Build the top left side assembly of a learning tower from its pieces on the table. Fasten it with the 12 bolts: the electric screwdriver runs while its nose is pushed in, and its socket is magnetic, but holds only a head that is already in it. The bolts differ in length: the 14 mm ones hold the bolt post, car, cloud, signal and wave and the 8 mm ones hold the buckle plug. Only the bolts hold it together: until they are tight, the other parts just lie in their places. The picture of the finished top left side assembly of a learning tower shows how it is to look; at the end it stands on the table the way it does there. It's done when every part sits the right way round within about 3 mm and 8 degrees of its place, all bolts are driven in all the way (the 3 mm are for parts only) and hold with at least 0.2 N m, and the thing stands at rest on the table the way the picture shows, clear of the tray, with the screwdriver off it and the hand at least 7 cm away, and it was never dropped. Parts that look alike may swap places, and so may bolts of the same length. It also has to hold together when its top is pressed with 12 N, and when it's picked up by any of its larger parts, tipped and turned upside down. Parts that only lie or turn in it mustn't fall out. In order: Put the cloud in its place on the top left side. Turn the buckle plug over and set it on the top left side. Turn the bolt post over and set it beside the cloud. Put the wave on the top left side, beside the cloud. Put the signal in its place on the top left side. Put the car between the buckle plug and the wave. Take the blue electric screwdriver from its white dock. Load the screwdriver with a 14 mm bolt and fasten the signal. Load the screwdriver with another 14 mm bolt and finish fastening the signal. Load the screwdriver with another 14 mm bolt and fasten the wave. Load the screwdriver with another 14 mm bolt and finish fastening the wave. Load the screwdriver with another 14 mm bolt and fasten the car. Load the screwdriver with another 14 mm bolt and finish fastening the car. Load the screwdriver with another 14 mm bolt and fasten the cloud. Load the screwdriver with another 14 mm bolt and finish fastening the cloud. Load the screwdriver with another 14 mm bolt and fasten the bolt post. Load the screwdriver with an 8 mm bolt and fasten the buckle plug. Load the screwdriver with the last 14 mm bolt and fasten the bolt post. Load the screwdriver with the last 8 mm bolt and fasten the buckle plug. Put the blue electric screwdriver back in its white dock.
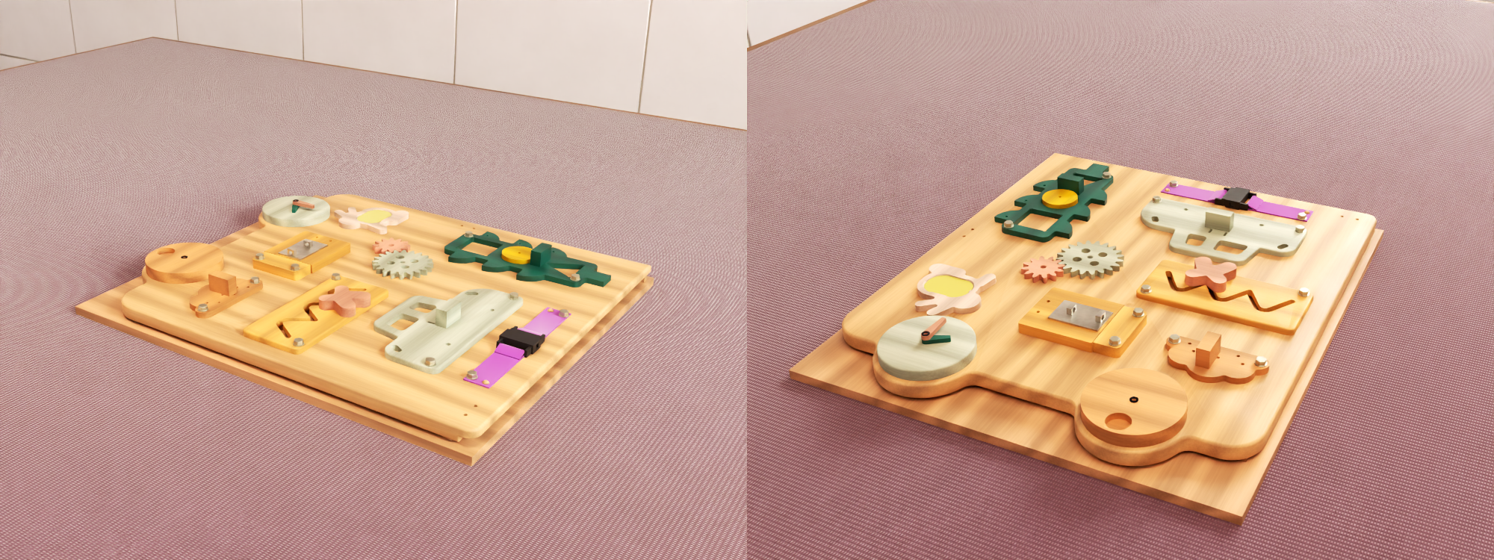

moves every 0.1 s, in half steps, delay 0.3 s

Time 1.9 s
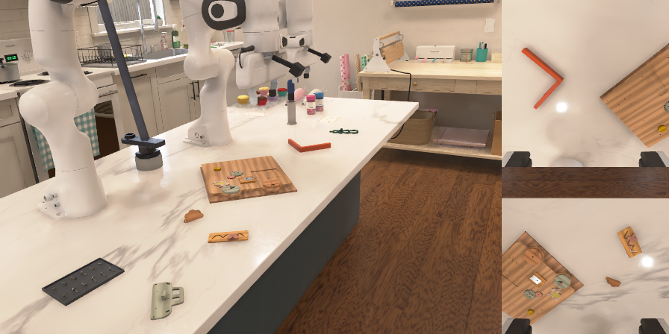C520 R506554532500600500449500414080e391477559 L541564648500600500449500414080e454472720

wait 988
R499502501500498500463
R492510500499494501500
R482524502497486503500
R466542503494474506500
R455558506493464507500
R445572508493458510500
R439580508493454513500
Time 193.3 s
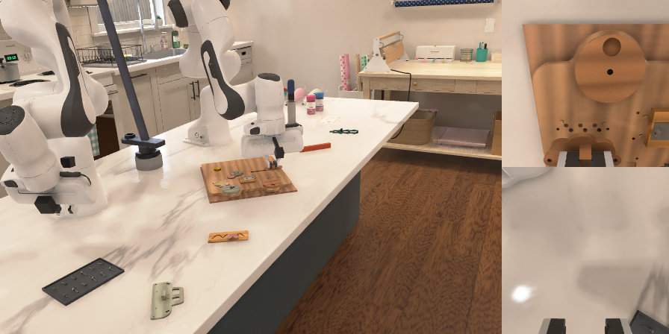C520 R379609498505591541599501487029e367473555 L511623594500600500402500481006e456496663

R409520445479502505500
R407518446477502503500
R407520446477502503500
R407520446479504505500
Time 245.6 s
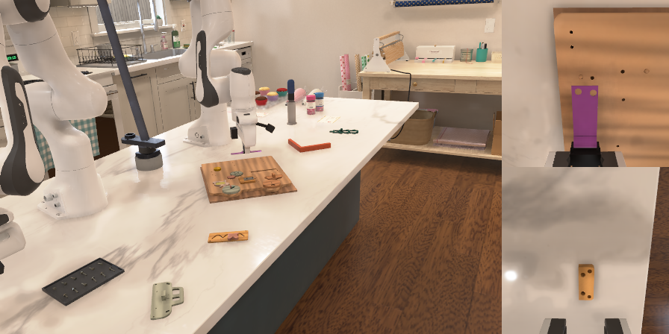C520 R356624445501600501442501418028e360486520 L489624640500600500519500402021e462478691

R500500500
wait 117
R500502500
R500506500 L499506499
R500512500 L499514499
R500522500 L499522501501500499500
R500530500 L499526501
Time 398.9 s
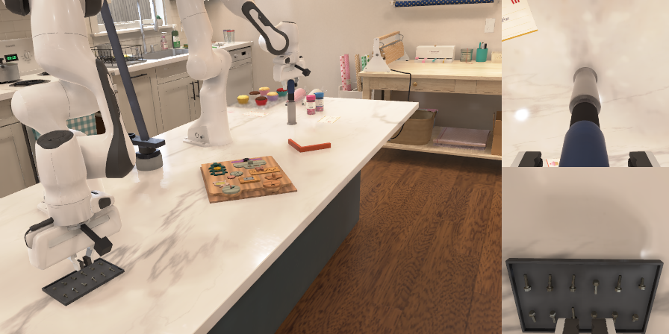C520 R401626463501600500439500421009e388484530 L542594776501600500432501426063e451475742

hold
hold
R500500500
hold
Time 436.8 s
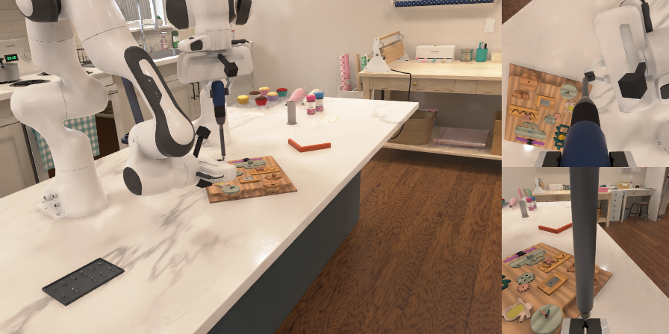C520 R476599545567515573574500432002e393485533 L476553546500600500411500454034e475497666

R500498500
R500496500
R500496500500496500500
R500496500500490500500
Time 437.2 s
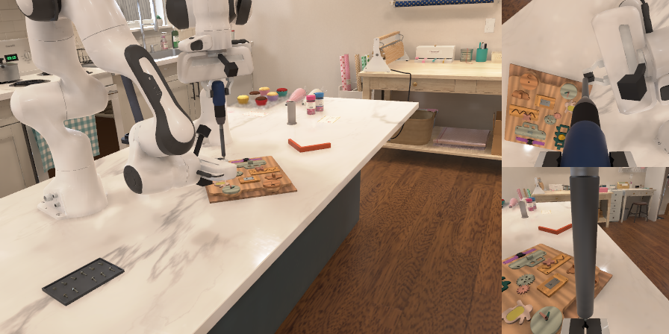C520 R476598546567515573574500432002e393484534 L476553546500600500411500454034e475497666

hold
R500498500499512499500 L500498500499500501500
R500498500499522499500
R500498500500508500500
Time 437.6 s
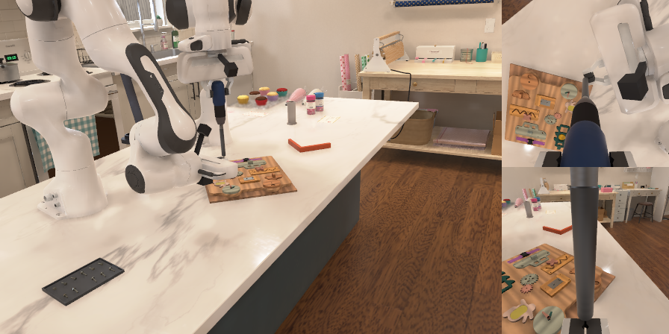C520 R476598545564515576576500435002e393484534 L476553546500600500411500454034e475497666

R500498500500492500500
R500498500500490500500
hold
hold
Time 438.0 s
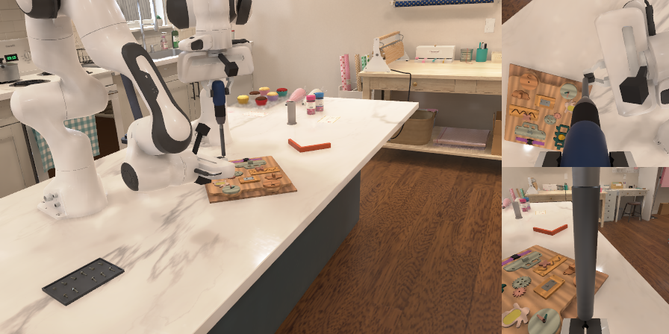C520 R476597545569515571572500430002e392483535 L476553546500600500411500454034e475497666

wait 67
R500498500500500500514
R500498500500500500511
hold
R500502500
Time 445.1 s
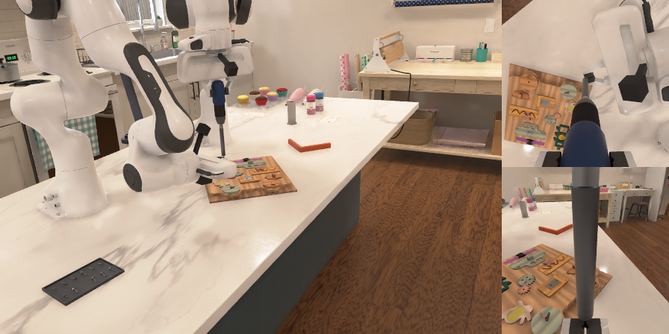C520 R476597545567515573574500432002e392484535 L476552546500600500411500454034e475497666

hold
hold
R500502500
R497502497
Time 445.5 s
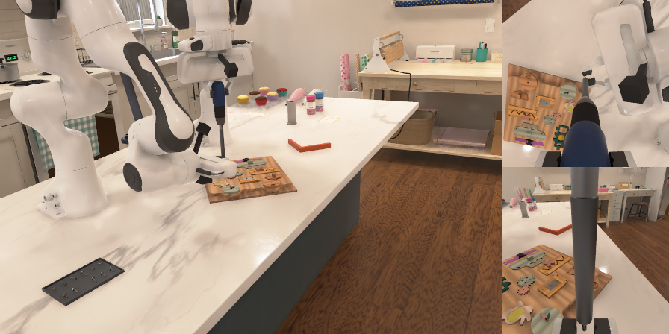C520 R476597545567515573574500432013e392484535 L476553546500600499411499454034e475497666

R493502493 L501498501
R483504483500502503500 L506498506
R471506472499502510497 L509498514
R458510457497504520507 L509502528500498500500
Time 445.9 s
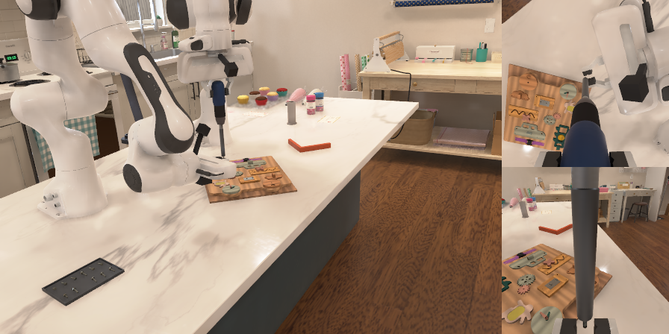C520 R476598545567515573574500432013e392484534 L476553546500600499411499454034e475497666

R447516446498506531500 L506506545500496500500
R437522436495508543500 L501514565500492500500
R430526432494510550500 L493518582500490500500
R427528429492514554500 L486522592501490499500
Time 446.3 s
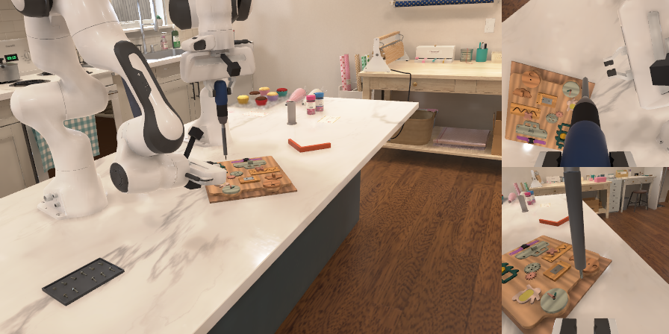C520 R469599538567523571572507430009e389483535 L478553550500600499412499453034e475494669

R425530430492518554500 L484524596501490499500
R428528430491520552500 L486524598503488500500
R427528429489522551500 L483524598501488501500
R428528428487524551500 L482524596501488501500
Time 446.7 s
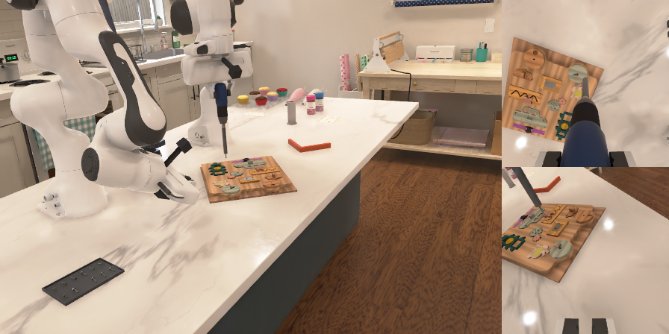C520 R453605523560548564558529424010e384479539 L476558568500600499415500447034e471483683

R425528428485528550500 L482526596501490499500
R427528429484530548500 L483526598501490499500
R427528429484530546500 L482524599503488500500
R427526429482532544500 L483524598503488500500
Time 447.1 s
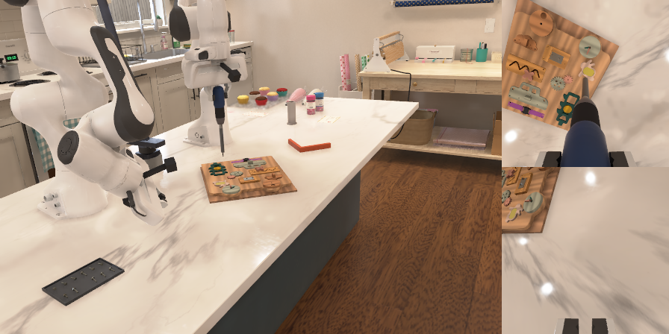C520 R438611508548572550530540414010e380477542 L472564588499600499420499440034e459475700

R427528429481534543500 L482524596503488500500
R427528429478534540500 L480524595501490499500
R425528430477536539500 L482524594501490499500
R428526433474536536500 L484528582503490500500
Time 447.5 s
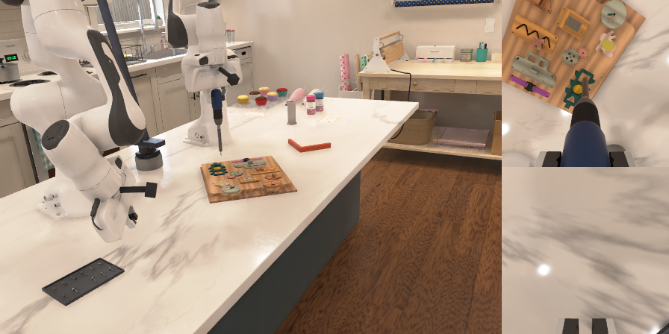C520 R421617493531590532496535406010e378477541 L469570609500600499426499433034e444473715

R431526439475534531500 L485532567503492500500
R444526449479528524500 L488534544503496500500
R460524461483520517500 L495532523
R480520478489510511500 L499524507
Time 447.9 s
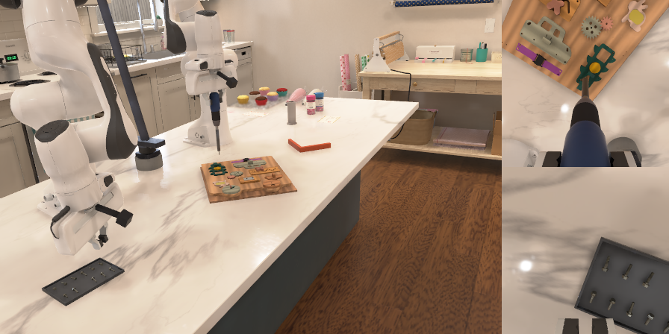C520 R406622478511599511464514408010e379479537 L465576628500600499431499427034e433476731

R493514490 L499514501
R500508497 L500506500
R500504500
hold
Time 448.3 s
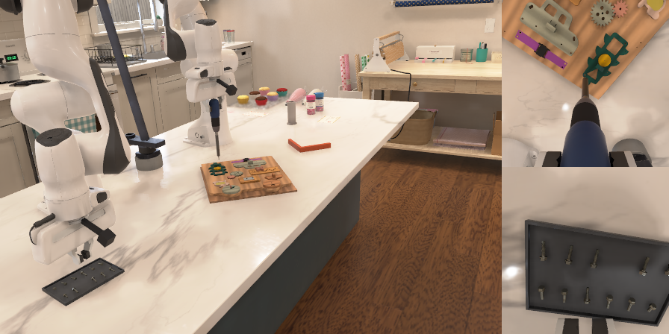C520 R398627471500600500451501413010e383482532 L464583633500600500432500427034e432476734

hold
hold
hold
hold
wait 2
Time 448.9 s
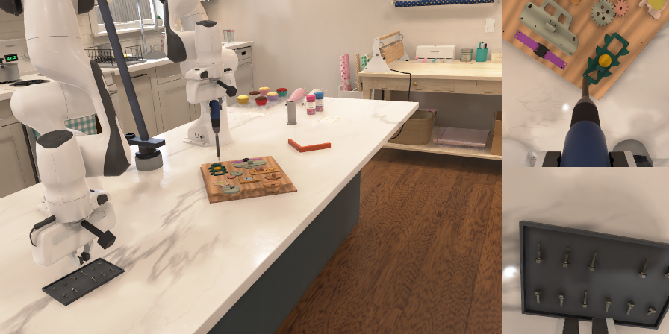C520 R398627471500600500452500412010e383483531 L464583633500600500432500427034e433476733

hold
hold
hold
hold
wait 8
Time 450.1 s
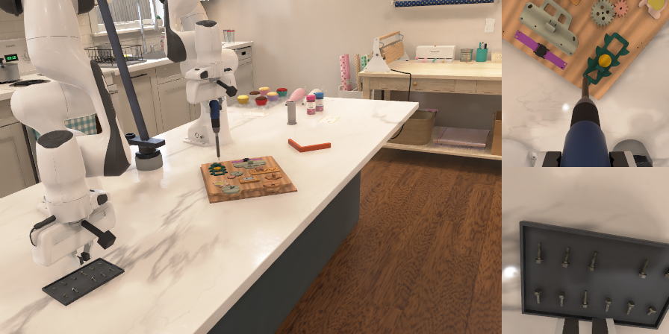C520 R398627471500600500452500412010e384483531 L464583633500600500432500427034e433476733

hold
hold
hold
hold
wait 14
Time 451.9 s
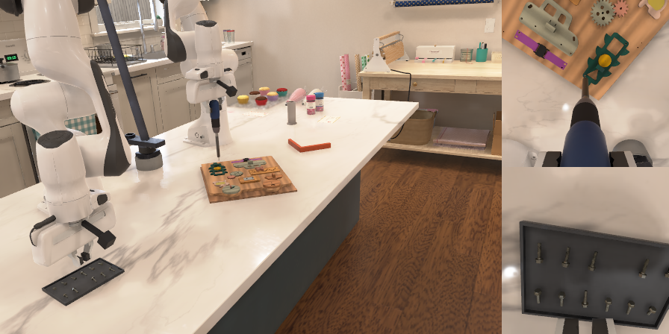C520 R398627471500600500452500412010e384483531 L464583633500600500432500427034e433476733

hold
hold
hold
hold
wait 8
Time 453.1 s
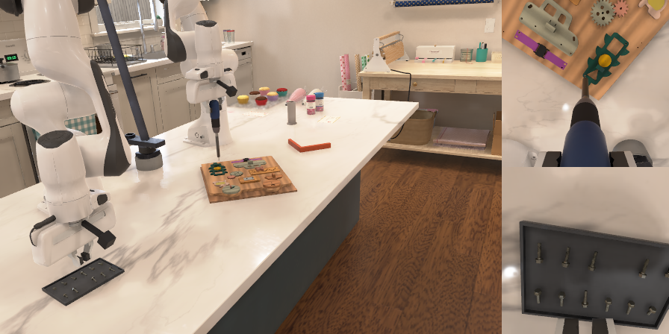C520 R398627471500600500452500412010e384483531 L464583633500600500432500427034e433476733

hold
hold
hold
hold
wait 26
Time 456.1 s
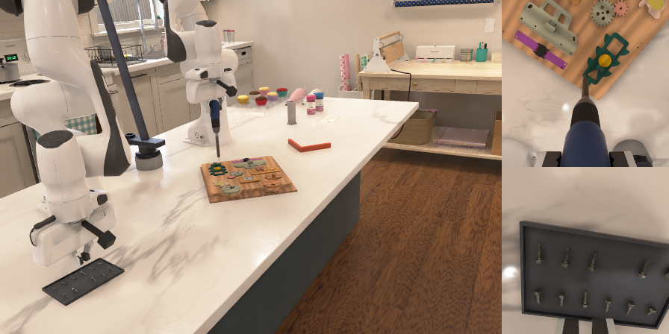C520 R398627471500600500452500412010e384483531 L464583633500600500432500427034e433476733

hold
hold
hold
hold
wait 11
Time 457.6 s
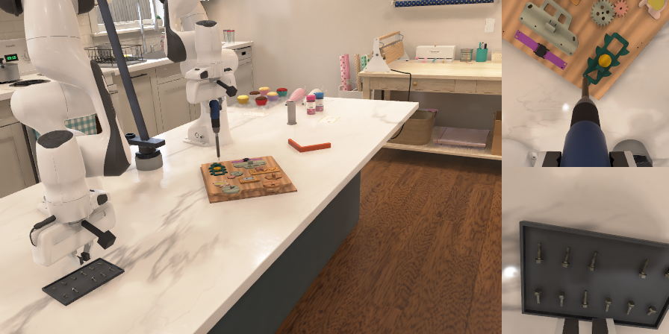C520 R398627471500600500452500412010e384483531 L464583633500600500432500427034e433476733

hold
hold
hold
hold
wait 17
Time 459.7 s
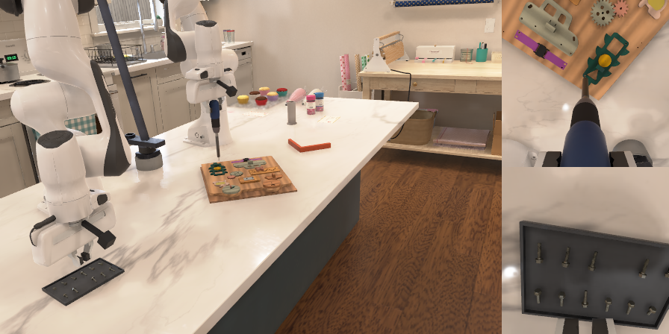C520 R398627471500600500452500412010e384483531 L464583633500600500432500427034e433476733

hold
hold
hold
hold
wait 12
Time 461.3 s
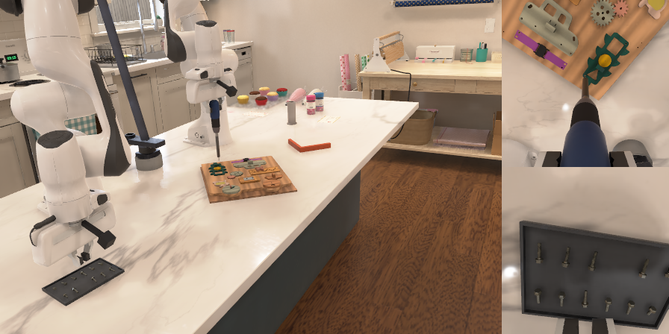C520 R398627471500600500452500412010e384483531 L464583633500600500432500427034e433476733

hold
hold
hold
hold
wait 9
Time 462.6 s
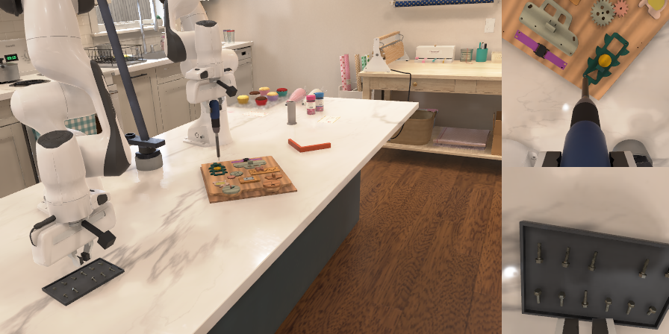C520 R398627471500600500452500412010e384483531 L464583633500600500432500427034e433476733

hold
hold
hold
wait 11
R500506500500502500500 L500502500
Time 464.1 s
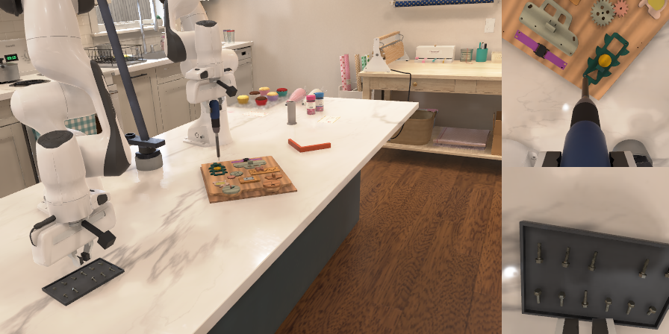C520 R398627471500600500452500412010e384483531 L464583633500600500432500427034e433476733

R500514500500504500500 L500506500
R500524500500508500500 L499508501
R500528497500510500500 L500508503
R499528499500508500500 L501506501
R499520499 L500506500
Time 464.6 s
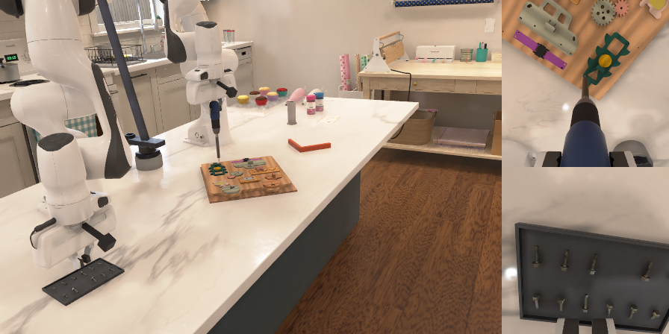C520 R398629471500600500450500414010e384484529 L464584633500600500432500427034e433476732

R500514500 L499504499
R500510500 L500504500
R500506500
L500502500
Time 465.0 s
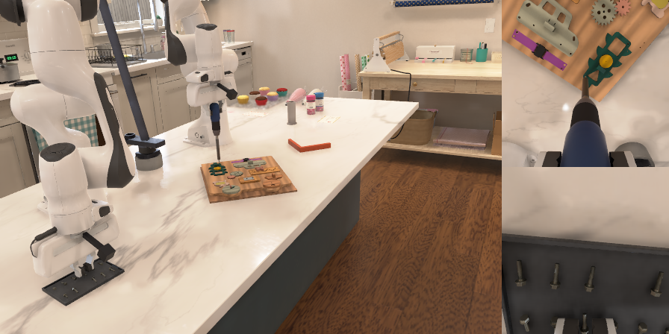C520 R398635471500600500446500416010e386487525 L464586633500600500432500427034e433476731

hold
hold
hold
hold
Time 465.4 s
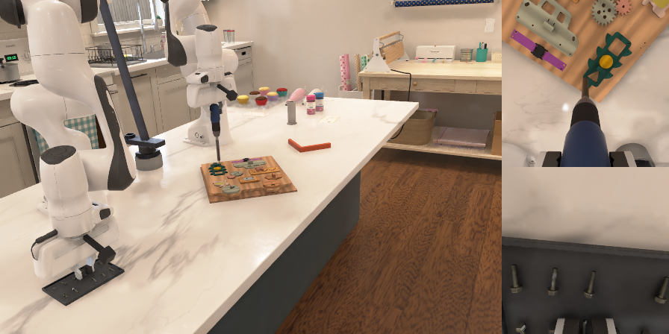C520 R398636471500600500446500416010e387488523 L464587633500600500432500427034e434475731

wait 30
R500500500500502500490
L500500500
R500502500500500500500 L500504500
L500508500
R500500500 L500510500
L500510500
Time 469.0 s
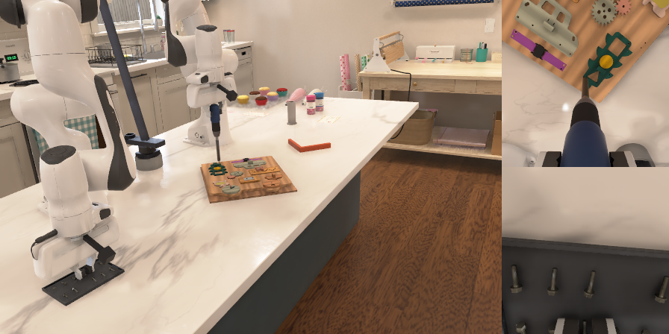C520 R398636471500600500445500416010e387488523 L464587633500600500432500427034e434475731

L500508500
R500498500 L501508501
R500494500 L501508501
R500484500
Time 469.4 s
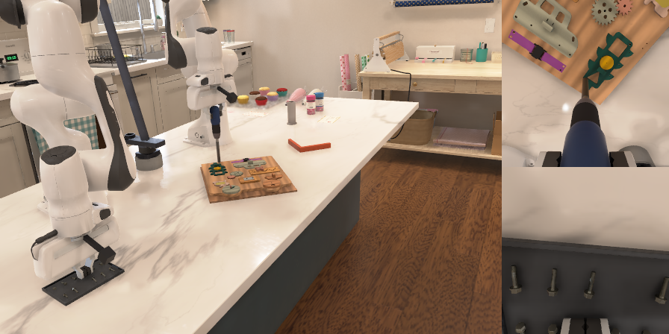C520 R398636471500600500446500416002e387488523 L464589633500600500432500427034e435475729

R501474501
R501468499
R500468500
R499474499
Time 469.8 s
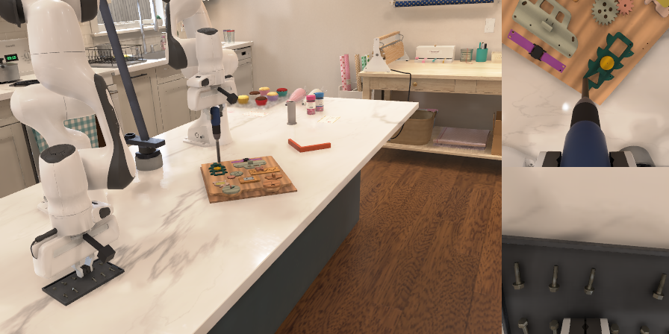C520 R398634471500600500445500416002e386487524 L464589633500600500432500427034e435475728

R500484500
R500494500
R500498500 L499506501
hold
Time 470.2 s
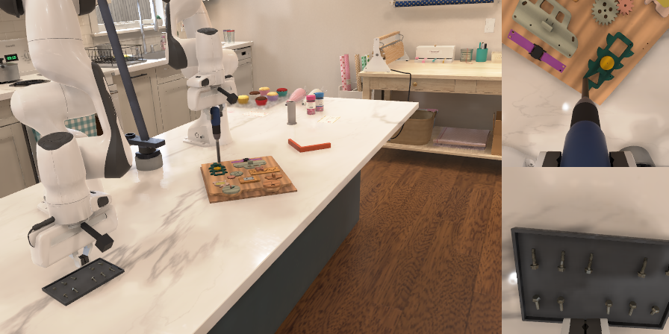C520 R398628471500600500446500416002e384483530 L464589633500600500432500427034e435475728

hold
hold
L500508500
hold
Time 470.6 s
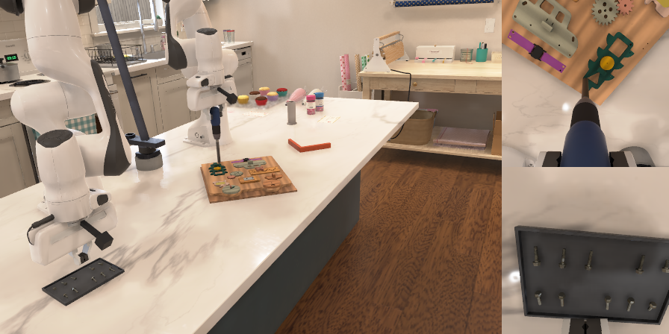C520 R398627471500600500446500416002e384483531 L464589633500600500432500427034e435475728

hold
L500506503
hold
hold
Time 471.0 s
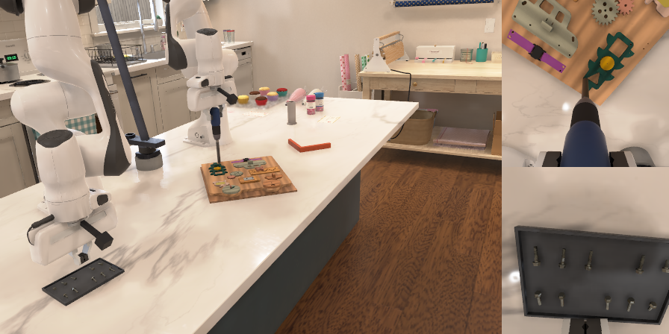C520 R398627471500600500446500416002e384483531 L464590633500600500432500427034e435475728

hold
L500508500
hold
hold
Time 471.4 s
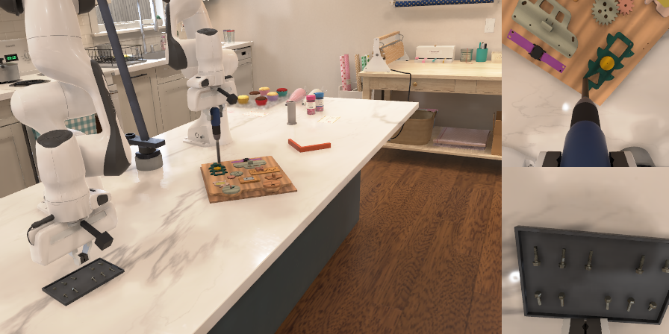C520 R398627471500600500446500416002e384483531 L464590633500600500432500427034e435475728

hold
hold
hold
hold
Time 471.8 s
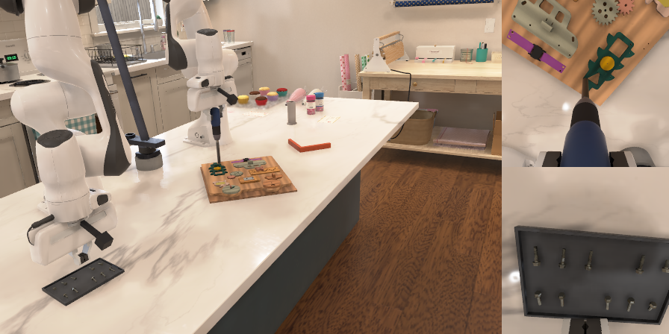C520 R398627471500600500446500416002e384483531 L464590633500600500432500427034e435475728

hold
hold
hold
L499508501
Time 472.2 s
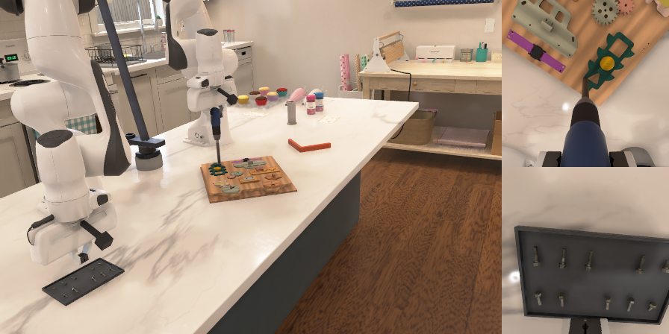C520 R398627471500600500446500416002e384483531 L464590633500600500432500427034e436475728

hold
hold
hold
hold
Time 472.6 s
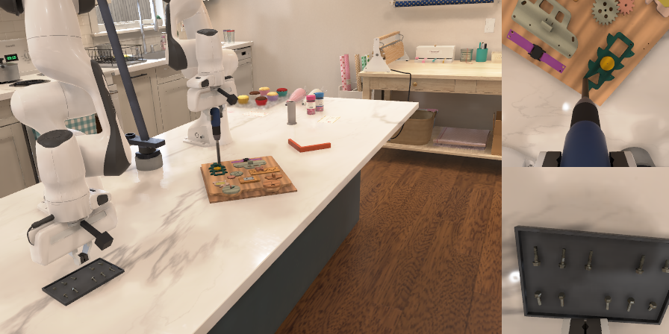C520 R398627471500600500446500416002e384483531 L464590633500600500432500427034e436475728

hold
hold
hold
L501508501
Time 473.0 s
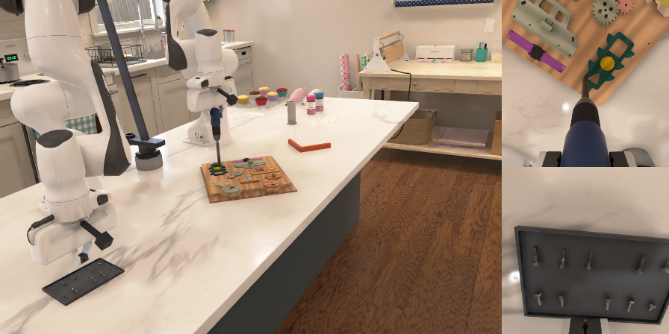C520 R398627471500600500446500416002e384483531 L464590633500600500432500427034e436475728

hold
hold
hold
hold
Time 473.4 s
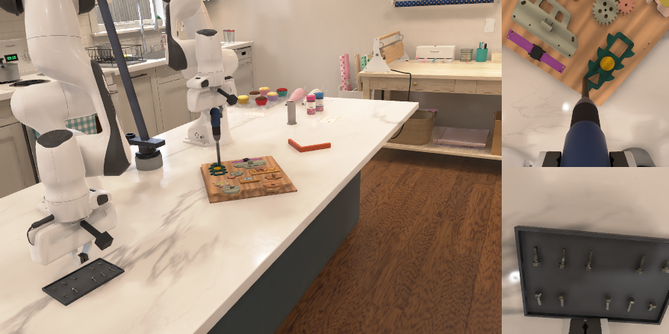C520 R398627471500600500446500416002e384483531 L464590633500600500432500427034e436475727

L499508501
hold
hold
hold
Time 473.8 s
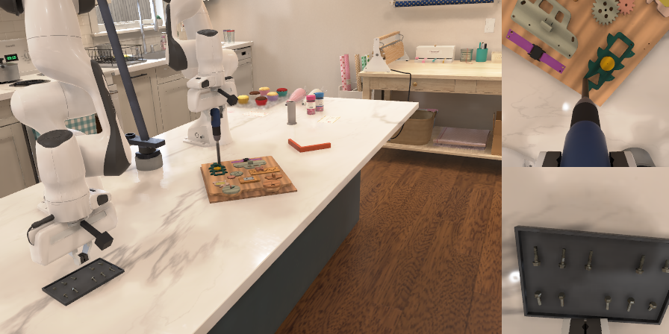C520 R398627471500600500446500416002e384483531 L464590633500600500432500427034e436474727

hold
L500508503
hold
hold
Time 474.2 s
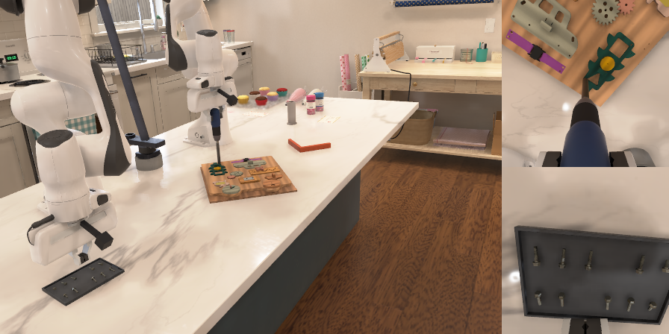C520 R398627471500600500446500416002e384483531 L464591633500600500432500427034e436474727

hold
hold
hold
L499504501
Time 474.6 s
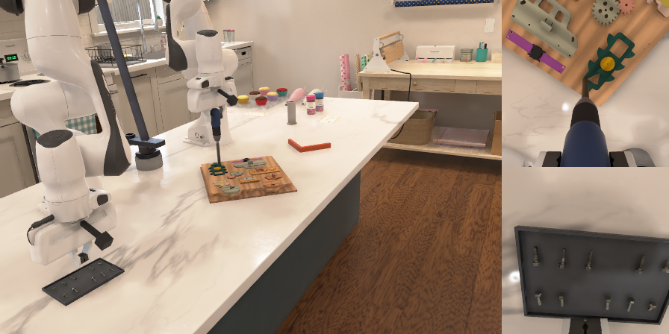C520 R398627471500600500446500416002e384483531 L464591633500600500432500427034e436474727

L499500501
L499494501
L500488503
L500478500
L501464499
L501458499
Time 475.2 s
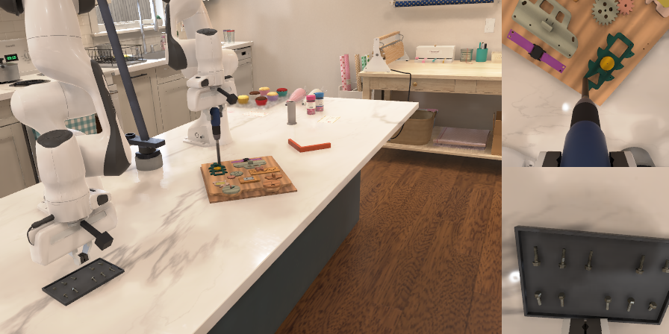C520 R398627471500600500446500416002e384483531 L464590633500600500432500427034e435475728

L500460500
L500468500
L500480500
L500490500
